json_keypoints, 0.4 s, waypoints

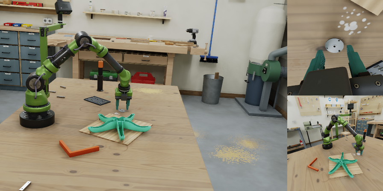R 415 248 26, -6 29 -95, -98 -18 0, 50. Camera 527 -1404 626, 1 95 -30, 100 2 7
{"arm": {"points": [421.6, 212.8, 140.2, 449.2, 254.4, 25.7, 380.7, 241.6, 25.7]}}

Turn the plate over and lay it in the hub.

{"arm": {"points": [422.0, 225.7, 166.7, 448.6, 256.0, 48.4, 383.7, 230.7, 47.8]}}
